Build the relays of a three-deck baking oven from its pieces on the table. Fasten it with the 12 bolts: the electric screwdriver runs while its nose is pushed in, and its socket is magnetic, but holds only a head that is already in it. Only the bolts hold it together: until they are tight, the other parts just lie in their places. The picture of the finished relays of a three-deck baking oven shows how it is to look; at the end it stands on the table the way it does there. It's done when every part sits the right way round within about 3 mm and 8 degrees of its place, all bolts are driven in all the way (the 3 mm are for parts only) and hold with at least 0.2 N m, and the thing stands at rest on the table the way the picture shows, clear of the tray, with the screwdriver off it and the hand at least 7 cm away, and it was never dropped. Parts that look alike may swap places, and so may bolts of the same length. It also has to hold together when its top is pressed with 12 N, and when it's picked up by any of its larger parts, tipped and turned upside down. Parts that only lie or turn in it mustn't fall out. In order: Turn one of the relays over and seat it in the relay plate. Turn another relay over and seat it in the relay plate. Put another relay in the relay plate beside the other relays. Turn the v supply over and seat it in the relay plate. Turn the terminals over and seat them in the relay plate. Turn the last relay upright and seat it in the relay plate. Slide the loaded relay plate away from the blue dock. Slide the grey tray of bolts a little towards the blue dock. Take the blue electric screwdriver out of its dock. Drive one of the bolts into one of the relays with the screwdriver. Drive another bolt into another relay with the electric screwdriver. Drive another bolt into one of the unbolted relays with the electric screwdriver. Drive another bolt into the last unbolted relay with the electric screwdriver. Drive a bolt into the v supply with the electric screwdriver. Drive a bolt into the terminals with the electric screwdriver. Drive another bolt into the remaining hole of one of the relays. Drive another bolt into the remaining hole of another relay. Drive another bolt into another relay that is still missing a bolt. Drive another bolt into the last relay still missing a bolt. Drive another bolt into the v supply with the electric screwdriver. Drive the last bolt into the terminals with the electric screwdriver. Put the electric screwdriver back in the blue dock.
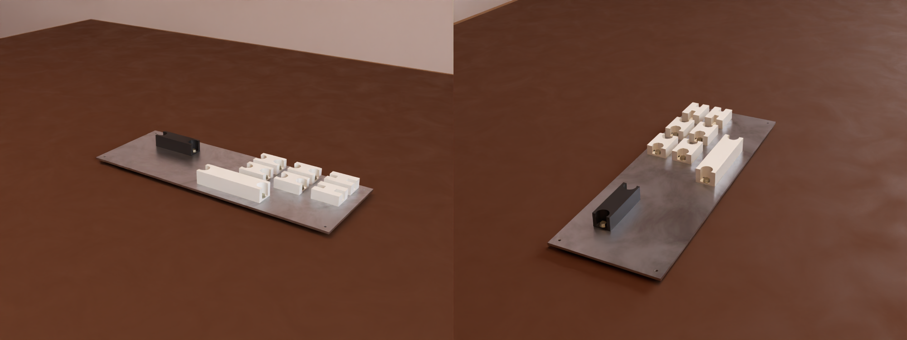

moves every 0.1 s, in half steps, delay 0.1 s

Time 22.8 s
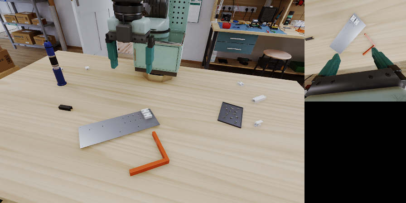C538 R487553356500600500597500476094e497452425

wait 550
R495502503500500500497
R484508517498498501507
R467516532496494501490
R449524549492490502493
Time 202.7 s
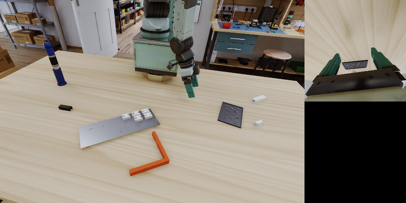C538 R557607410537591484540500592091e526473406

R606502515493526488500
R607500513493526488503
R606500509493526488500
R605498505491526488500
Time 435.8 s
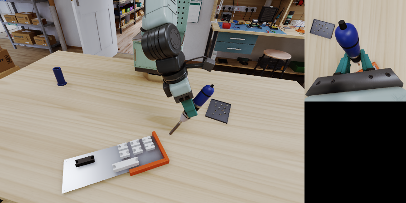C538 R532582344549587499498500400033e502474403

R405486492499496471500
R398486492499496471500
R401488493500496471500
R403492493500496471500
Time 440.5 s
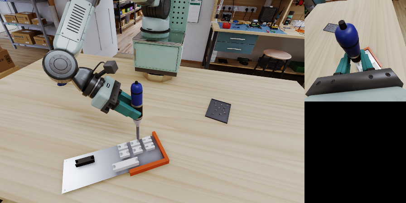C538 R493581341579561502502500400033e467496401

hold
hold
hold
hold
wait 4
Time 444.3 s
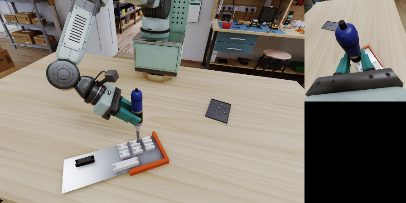C538 R493587341580560502502500400033e467500400

R500508500500500500500
hold
R501506502
hold
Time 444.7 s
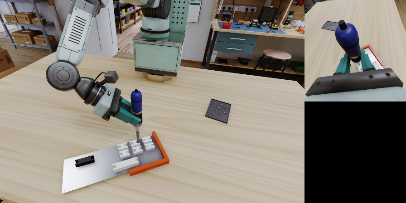C538 R493587341580560502502500400033e466501400

hold
hold
R500508500
hold
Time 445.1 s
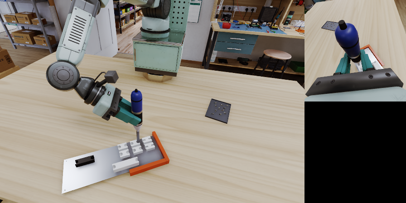C538 R493587341580560502502500400033e466501400

hold
hold
hold
hold
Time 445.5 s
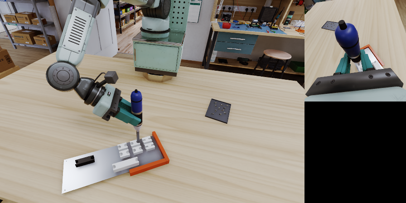C538 R493588341580560502502500400033e466501400

hold
hold
R500508500
hold
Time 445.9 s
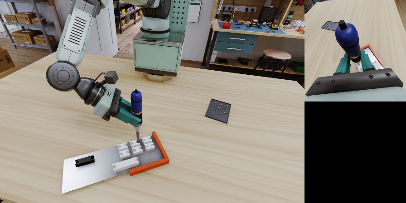C538 R493588341580560502502500400033e466501400

hold
hold
hold
hold
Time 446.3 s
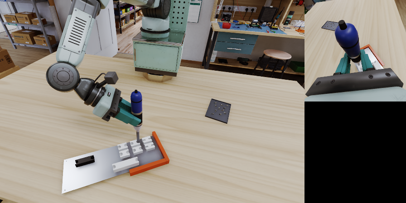C538 R493588341580560502502500400033e466502400

R501508502
hold
hold
hold
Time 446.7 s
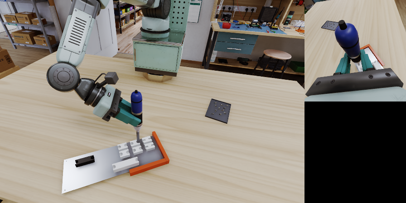C538 R493588341580560502502500400033e466502400

hold
hold
R500506500
hold
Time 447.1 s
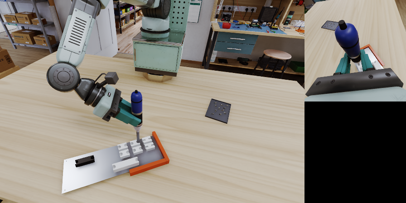C538 R493588341580560502502500400033e466502400

hold
hold
hold
hold
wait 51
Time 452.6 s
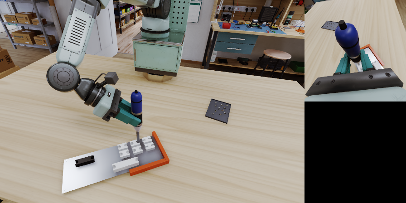C538 R493588341580560502502500400033e466502400

hold
hold
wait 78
R505500503499500504500
R509496504498500509500
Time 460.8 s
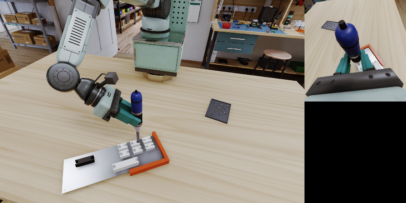C538 R493588341580560502502500400033e466502400

R520498507494500518500
R530502511490500525500
R535506514487500530500
R537508515488500532500
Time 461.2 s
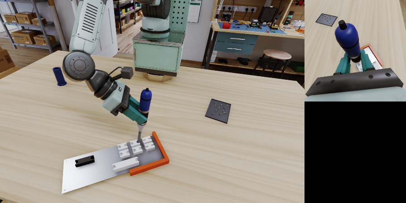C538 R498588343569572498502495400033e472492401

R537510513488500532500
R535512514490498532500
R530508513492498523500
R526500512494498516500
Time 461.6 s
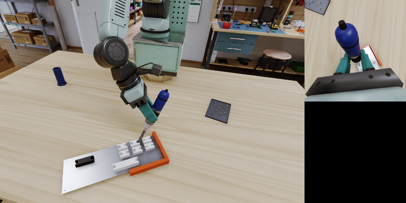C538 R505591346548587490505486401033e484478404

R525482510496500509500
R529466507499500504500
R553470504509500502500
R583482501518500504500
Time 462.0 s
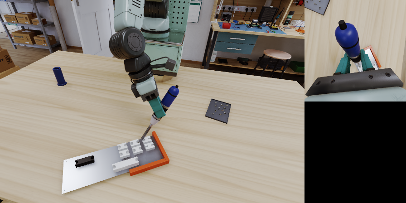C538 R512586348543590489506485401033e491472406

R599492500522502504500
R604498501524502506500
R601506506525504510500
R602510510524504514500
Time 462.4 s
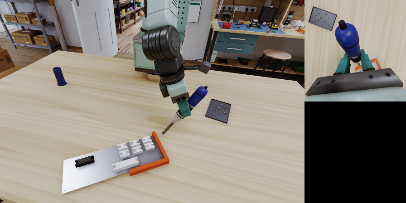C538 R533586348539592504505502400033e508473404

R603514514521504517500
R600516517520506520500
R597518524516508523500
R595520529513508525500
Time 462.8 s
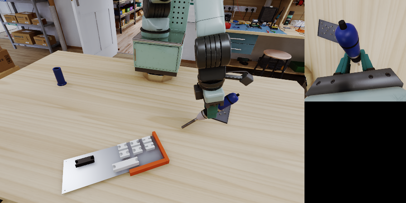C538 R555589352526595519499519402033e528480402

R591522531510508528500
R589526532508510529500
R590528534504512530500
R588528536498512532500
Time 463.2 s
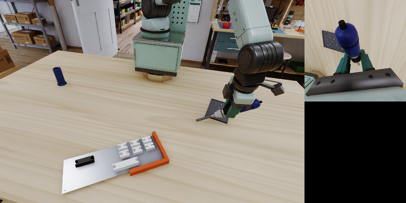C538 R575595359506597524487525404033e549488407

R586528541492512533500
R582526542490514532500
R580524545485514529500
R573520541483512527500
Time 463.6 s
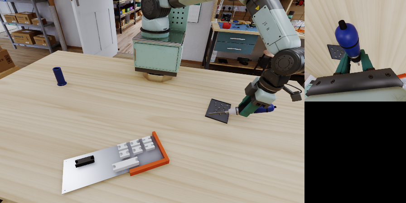C538 R594601368484597519473514405033e569500416

R559524534485510521500
R540530525489508513500
R517520510494504508500
R507508502
